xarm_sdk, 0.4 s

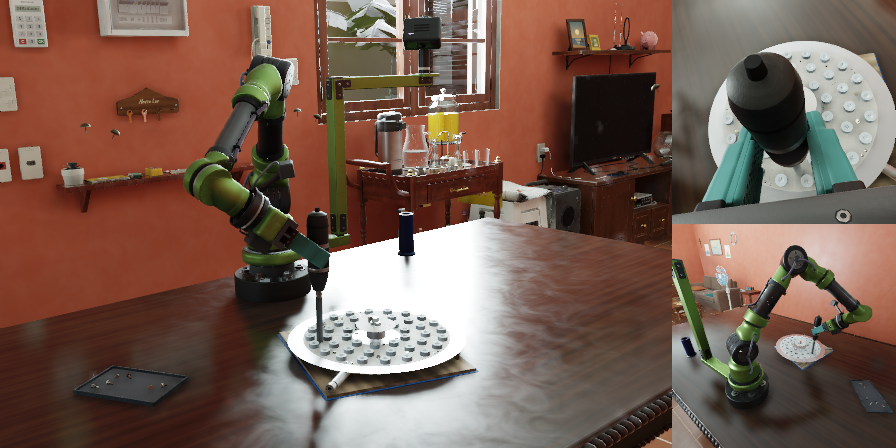R 363 -142 939, 21 75 -63, 96 -27 -1, 37. Camera 1256 -786 1228, -77 60 -21, 62 79 -3
arm.set_servo_cartesian([362.7, -141.8, 938.9, -179.2, -51.2, 73.5])
arm.set_gripper_position(332)

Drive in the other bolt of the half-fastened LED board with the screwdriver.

arm.set_servo_cartesian([356.9, -141.6, 938.1, -180.0, -52.0, 74.1])
arm.set_gripper_position(0)
